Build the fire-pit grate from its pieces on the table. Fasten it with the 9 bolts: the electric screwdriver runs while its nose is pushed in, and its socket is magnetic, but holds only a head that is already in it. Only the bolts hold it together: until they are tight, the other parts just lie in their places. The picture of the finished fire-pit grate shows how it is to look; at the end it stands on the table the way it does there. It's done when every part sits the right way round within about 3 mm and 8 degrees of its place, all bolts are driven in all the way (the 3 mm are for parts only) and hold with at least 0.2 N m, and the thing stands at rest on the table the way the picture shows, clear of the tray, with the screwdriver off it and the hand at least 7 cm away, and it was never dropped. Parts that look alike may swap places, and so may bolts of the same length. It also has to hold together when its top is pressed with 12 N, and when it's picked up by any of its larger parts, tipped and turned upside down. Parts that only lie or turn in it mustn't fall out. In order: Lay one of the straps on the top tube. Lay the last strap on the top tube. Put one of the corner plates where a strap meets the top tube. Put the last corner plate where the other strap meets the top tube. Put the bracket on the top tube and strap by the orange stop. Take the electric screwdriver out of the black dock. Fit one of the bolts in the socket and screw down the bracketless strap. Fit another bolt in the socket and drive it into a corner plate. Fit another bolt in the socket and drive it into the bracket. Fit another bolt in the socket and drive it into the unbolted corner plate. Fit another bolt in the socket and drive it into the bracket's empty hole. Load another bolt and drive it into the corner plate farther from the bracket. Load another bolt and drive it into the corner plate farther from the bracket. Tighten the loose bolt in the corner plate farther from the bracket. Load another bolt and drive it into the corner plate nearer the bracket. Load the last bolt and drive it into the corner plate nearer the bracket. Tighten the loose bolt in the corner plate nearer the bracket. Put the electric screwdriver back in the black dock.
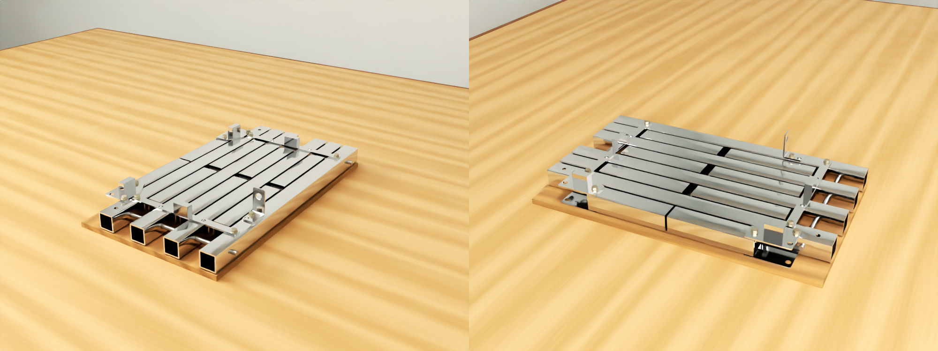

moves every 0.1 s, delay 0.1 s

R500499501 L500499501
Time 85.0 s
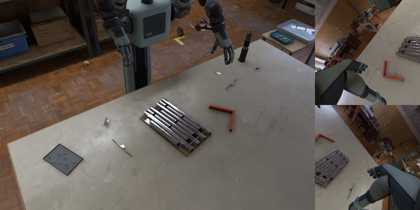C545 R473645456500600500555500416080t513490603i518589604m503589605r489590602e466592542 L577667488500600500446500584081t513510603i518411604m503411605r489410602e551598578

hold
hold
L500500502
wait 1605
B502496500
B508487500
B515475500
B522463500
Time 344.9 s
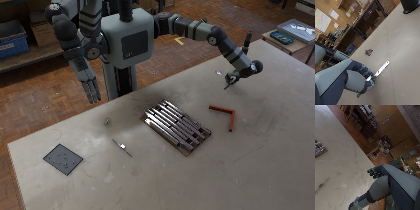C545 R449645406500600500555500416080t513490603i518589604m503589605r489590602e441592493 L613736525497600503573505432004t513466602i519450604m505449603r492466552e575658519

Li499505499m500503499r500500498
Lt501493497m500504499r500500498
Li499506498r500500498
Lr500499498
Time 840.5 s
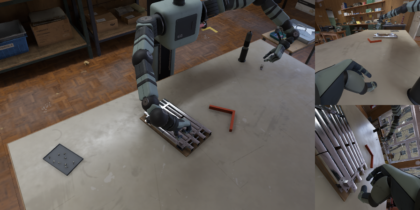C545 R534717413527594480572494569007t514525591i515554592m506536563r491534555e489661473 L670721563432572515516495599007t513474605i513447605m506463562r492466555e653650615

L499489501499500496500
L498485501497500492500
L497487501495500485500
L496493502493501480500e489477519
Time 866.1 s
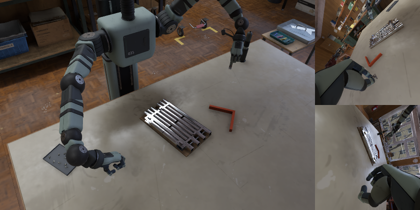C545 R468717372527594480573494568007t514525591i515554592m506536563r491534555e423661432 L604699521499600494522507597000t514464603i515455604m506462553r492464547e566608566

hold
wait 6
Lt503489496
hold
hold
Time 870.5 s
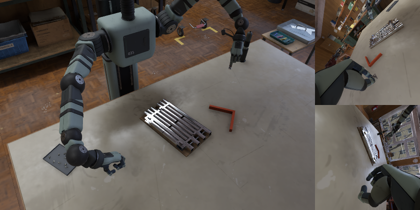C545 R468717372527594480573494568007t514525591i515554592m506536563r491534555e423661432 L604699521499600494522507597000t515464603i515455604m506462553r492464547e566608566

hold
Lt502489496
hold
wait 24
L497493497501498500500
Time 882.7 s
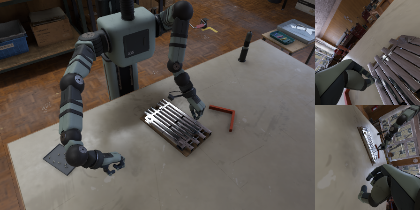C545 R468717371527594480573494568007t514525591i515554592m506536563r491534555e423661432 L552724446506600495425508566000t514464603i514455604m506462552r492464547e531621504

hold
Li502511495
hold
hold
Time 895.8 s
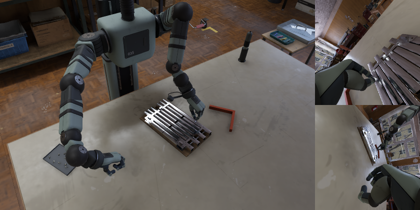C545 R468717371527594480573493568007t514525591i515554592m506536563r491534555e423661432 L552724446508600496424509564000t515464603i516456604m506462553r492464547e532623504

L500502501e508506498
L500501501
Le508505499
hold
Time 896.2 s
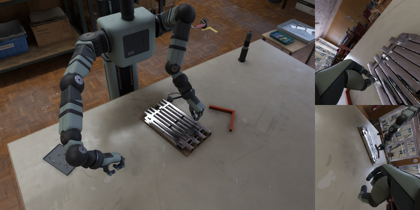C545 R468717371527594480573494568007t514525591i515554592m506536563r491534555e423661432 L552726446509599496424510564000t515464603i516456604m506462553r492464547e535625503

hold
L500499502
hold
hold
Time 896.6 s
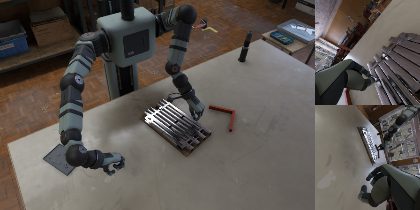C545 R468717371527594480573494568007t514525591i515554592m506536563r491534555e423661432 L552726447509599496424510564000t515464603i516456604m506462553r492464547e535625503

L500499501
L500499500
L501499500
L501500501
hold
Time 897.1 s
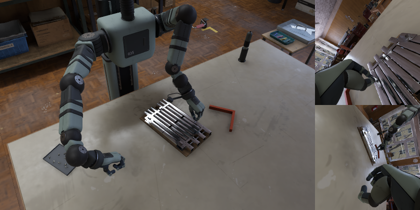C545 R468717371527594480573494568007t514525591i515554592m506536563r491534555e423661432 L552725446509599496424510564000t515464603i516456604m506462553r492464547e535625503

L500501502
hold
hold
hold
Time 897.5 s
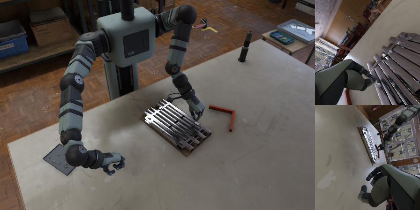C545 R468717371527594480573494568007t514525591i515554592m506536563r491534555e423661432 L552726446509599496424510564000t515465603i516456604m506462553r492464547e535625503

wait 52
L501499501
L501496501
L501493501
hold
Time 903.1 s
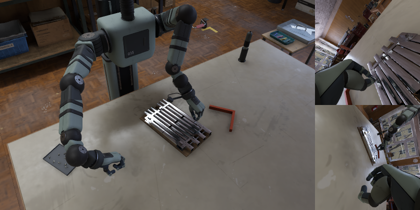C545 R468717371527594480573494568007t514525591i515554592m506536563r491534555e423661432 L552725446509599496424510564000t515464603i516456604m506462553r492464547e535624504

hold
hold
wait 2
L500499502
hold
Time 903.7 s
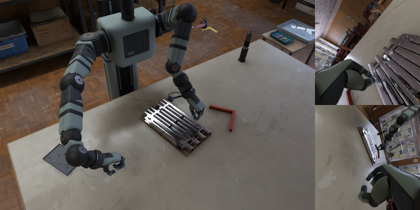C545 R468717371527594480573494568007t514525591i515554592m506536563r491534555e423661432 L552724447509599496424510564000t515464603i516456604m506462553r492464547e535624504

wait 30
Lt501489496
hold
hold
hold
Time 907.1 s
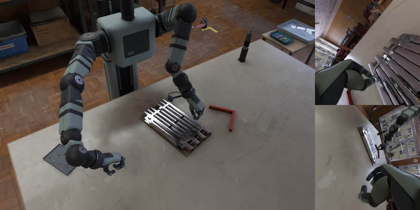C545 R468717371527594480573494568007t514525591i515554592m506536563r491534555e423661432 L552724447509599496424510564000t515465604i516456604m506462553r492464547e535624504

hold
hold
hold
Lt502489495
hold
hold
hold
Lt502489496
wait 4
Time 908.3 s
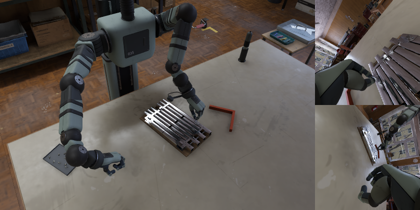C545 R468717371527594480573494568007t514525591i515554592m506536563r491534555e423661432 L552724447509599496424510564000t515465604i516456604m506462553r492464547e535624504

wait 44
Lt502488495
Li500510496
hold
hold
hold
Lt502489496
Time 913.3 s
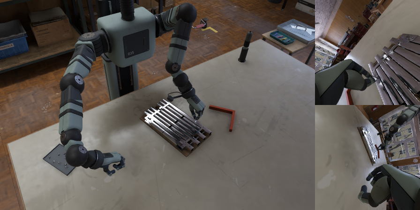C545 R468717371527594480573494568007t514525591i515554592m506536563r491534555e423661432 L552724447509599496424510564000t515464604i514455604m506462552r492464547e535624504

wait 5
Lt501489495
hold
hold
hold
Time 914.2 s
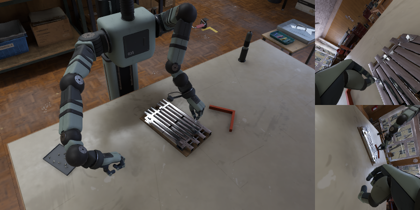C545 R468717371527594480573494568007t514525591i515554592m506536563r491534555e423661432 L552724447509599496424510564000t515464603i514455605m506462552r492464547e535624504

hold
hold
hold
Lt501490496i502511495
hold
hold
hold
Lt501489496
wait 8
Lt500489495
L500500501500501500500
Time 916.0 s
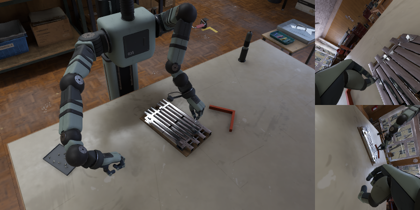C545 R468717371527594480573494568007t514525591i515554592m506536563r491534555e423661432 L552724447509599496424510564000t514464604i514456604m506462552r492464547e535624504

L501501501501502501500
L501501502502502502500
L501501502
L501501501501501501500
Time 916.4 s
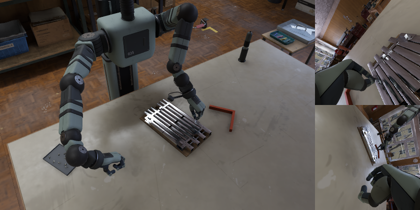C545 R468717371527594480573494568007t514525591i515554592m506536563r491534555e423661432 L552725447507600498425507566000t514464603i514455604m506462552r492464547e537624505

L500502501
L500502501
hold
L500500501
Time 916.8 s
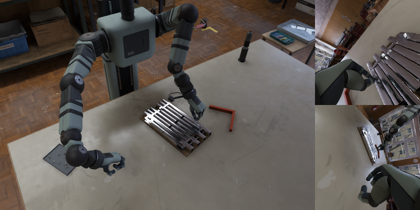C545 R468717371527594480573494568007t514525591i515554592m506536563r491534555e423661432 L552725446507600498426506567000t514464603i514456604m506462552r492464547e537624504

L500500502
hold
L500500502t501489496
hold
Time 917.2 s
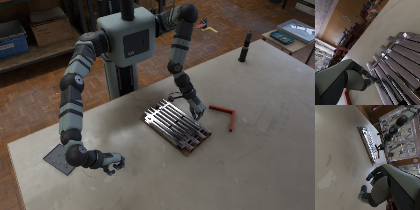C545 R468717371527594480573494568007t514525591i515554592m506536563r491534555e423661432 L552726447507600498426506567000t514464603i514456604m506462552r492464547e537624504

L499500501
hold
L500500500
L501500500
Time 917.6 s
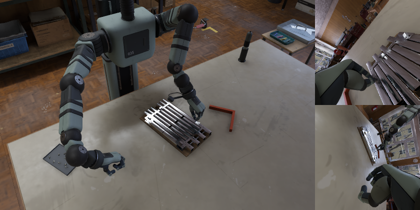C545 R468717371527594480573494568007t514525591i515554592m506536563r491534555e423661432 L552726446507600498426506567000t514464604i514456604m506462552r492464547e537624504

L502500501
L502500503
L501500503
L500500502
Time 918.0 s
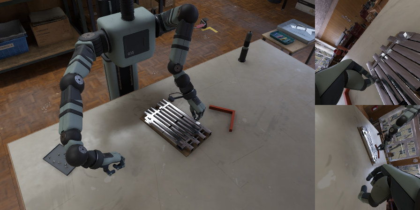C545 R468717371527594480573494568007t514525591i515554592m506536563r491534555e423661432 L552726447507600498426506567000t514465604i514456604m506462552r492464547e537624504

L499500501
hold
L499501501
hold
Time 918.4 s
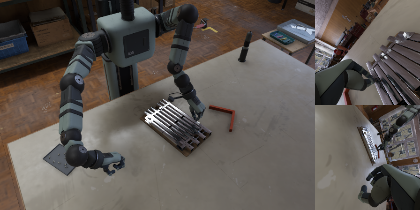C545 R468717371527594480573494568007t514525591i515554592m506536563r491534555e423661432 L552726447507600498426506567000t514465604i514456604m506462552r492464547e537624504

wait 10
Li502510496
hold
hold
hold
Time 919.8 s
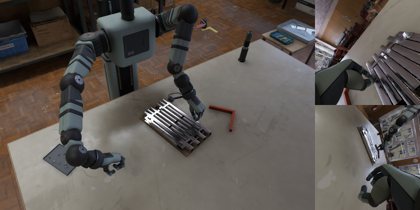C545 R468717371527594480573494568007t514525591i515554592m506536563r491534555e423661432 L552726447507600498426506567000t514465604i515456604m506462552r492464547e537625504

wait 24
Lt501488495
hold
hold
hold
hold
hold
hold
hold
hold
hold
hold
hold
hold
hold
hold
hold
hold
hold
hold
L500498501
L501494500
L501493500
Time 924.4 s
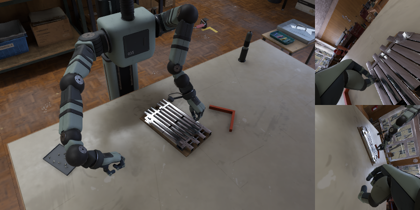C545 R468717371527594480573494568007t514525591i515554592m506536563r491534555e423661432 L552725447507600498426506567000t514464604i515455604m506462552r492464547e537624504

hold
hold
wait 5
Lt502489495
hold
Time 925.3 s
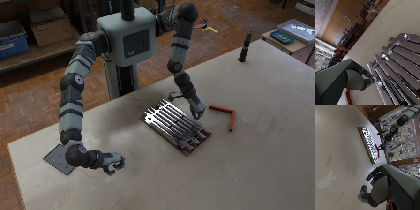C545 R468717371527594480573494568007t514525591i515554592m506536563r491534555e423661432 L552724446507600498426506567000t514464604i515455604m506462553r492464547e537623505

hold
hold
Lt501489496
hold
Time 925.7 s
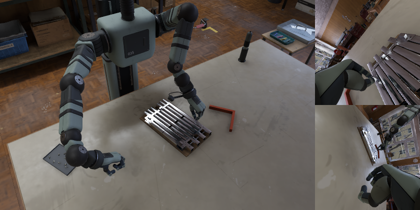C545 R468717371527594480573494568007t514525591i515554592m506536563r491534555e423661432 L552724446507600498426506567000t514464604i515455604m506462553r492464547e537623505

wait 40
Lt502489495
hold
hold
hold
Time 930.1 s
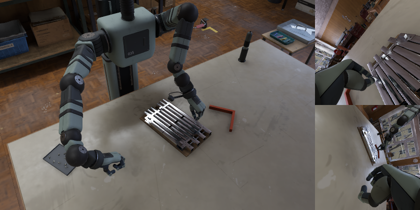C545 R468717371527594480573494568007t514525591i515554592m506536563r491534555e423661432 L552724446507600498426506567000t514464603i515455604m506462552r492464547e537623505

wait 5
Lt501490496i501511495
hold
hold
Lt502489496
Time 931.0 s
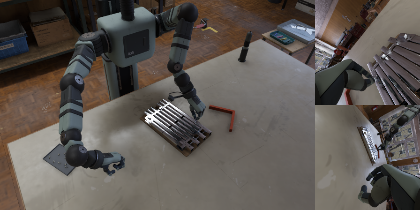C545 R468717371527594480573494568007t514525591i515554592m506536563r491534555e423661432 L552724446507600498426506567000t514464603i514456604m506462552r492464547e537623505

hold
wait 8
Lt501489496
hold
hold
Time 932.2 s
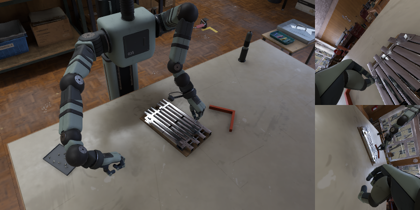C545 R468717371527594480573494568007t514525591i515554592m506536563r491534555e423661432 L552724446507600498426506567000t514464604i514456604m506462552r492464547e537623505

hold
hold
Lt501489495
hold
hold
hold
hold
hold
hold
hold
hold
hold
Lt501489496
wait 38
L500500501499502501500
L500500501498503502500
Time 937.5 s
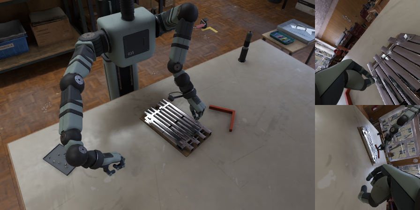C545 R468717371527594480573494568007t514525591i515554592m506536563r491534555e423661432 L552724446507600498426506567000t514464604i514456604m506462552r492464547e537623505

L500500502498503502500
L500500502498503501500
L500501502
L500502502
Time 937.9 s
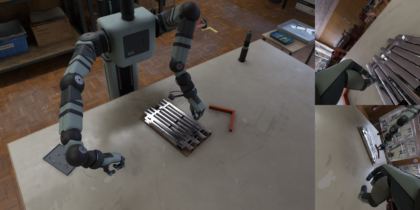C545 R468717371527594480573494568007t514525591i515554592m506536563r491534555e423661432 L552725446505600495429507570000t514464604i514456604m506462552r492464547e539623506

L500502501
hold
L501500501
L501500502
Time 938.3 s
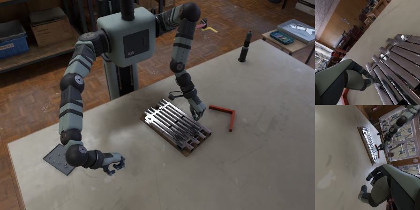C545 R468717371527594480573494568007t514525591i515554592m506536563r491534555e423661432 L552726446505600495429507570000t514464604i514456604m506462552r492464547e539623506

hold
hold
L499499501t500489495
hold
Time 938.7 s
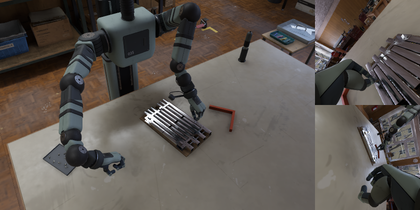C545 R468717371527594480573494568007t514525591i515554592m506536563r491534555e423661432 L552726446505600495429507570000t514464604i514456604m506462552r492464547e539623506

L499499500
L501500500t501489496
hold
L502500502
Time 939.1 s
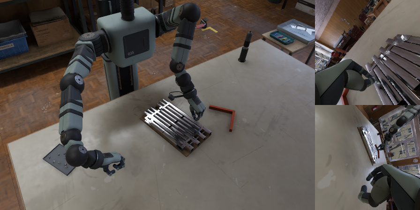C545 R468717371527594480573494568007t514525591i515554592m506536563r491534555e423661432 L552726446505600495429507570000t513465604i514456604m506462552r492464547e539624506

L501500503
hold
L499500502
L498499501
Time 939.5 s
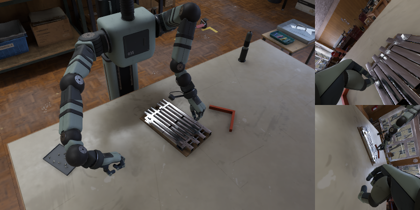C545 R468717371527594480573494568007t514525591i515554592m506536563r491534555e423661432 L552726447505600495429507570000t513464604i514456604m506462552r492464547e539624506

L499499500
L500500499
hold
L501500502
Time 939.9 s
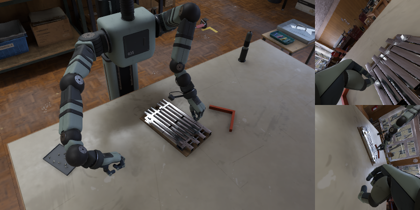C545 R468717371527594480573494568007t514525591i515554592m506536563r491534555e423661432 L552726446505600495429507570000t513464604i514456604m506462552r492464547e539624505

L501501502
hold
hold
Li502510496
hold
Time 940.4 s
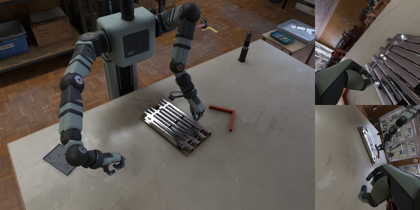C545 R468717371527594480573494568007t514525591i515554592m506536563r491534555e423661432 L552726446505600495429507570000t513464604i514456604m506462552r492464547e539624505

hold
hold
hold
hold
Lt502489495
hold
hold
hold
hold
hold
hold
hold
hold
hold
hold
hold
hold
hold
hold
hold
hold
Lt502489496
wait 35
Lt502492497i501508497
Lt500497499i500503499
Lt500501500i500499500
hold
Lt500501500i500499500
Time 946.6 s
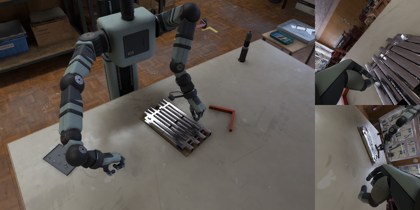C545 R468717371527594480573494568007t514525591i515554592m506536563r491534555e423661432 L552726446505600495429507570000t514466604i514454605m506462553r492464547e539624505

hold
Lt500501500i500499500
Lt501505500i500495500
Lt500507500i499494500m500500502r500501504
Lm500501506
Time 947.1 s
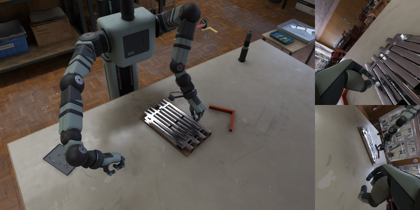C545 R468717371527594480573494568007t514525591i515554592m506536563r491534555e423661432 L552726446505600495429507570001t514470604i514450605m506462553r492464547e539624505

Lt499504501i499497501m500500505r500501504
Lm500500503r500501505
Lt499501500m500502504
L500498501m499501504r500501504
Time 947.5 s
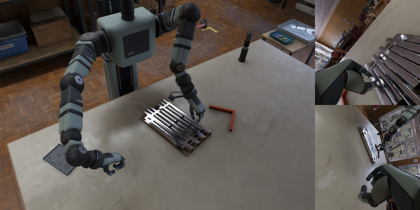C545 R468717371527594480573494568007t514525591i515554592m506536563r491534555e423661432 L552726446505600495429507570006t513474605i513447606m506463558r492465553e539624505

L500495502m499500504
L500491502t500501500m500500502
L500487501m500499501
L500482501
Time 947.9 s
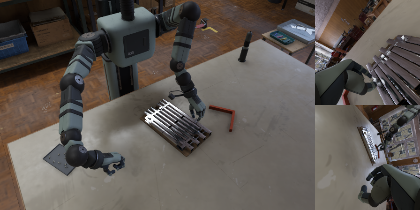C545 R468717371527594480573494568007t514525591i515554592m506536563r491534555e423661432 L552723446505600495429507570006t513474604i513447606m505464562r492466555e539622507

L500479501i500499500
L500480502
L500484502
L500491501
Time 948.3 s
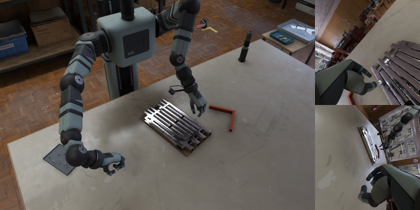C545 R468717371527594480573494568007t514525591i515554592m506536563r491534555e423661432 L552715446505600495429507570007t513475604i513446606m505463562r492466555e538617511

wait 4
L500499502
hold
hold
hold
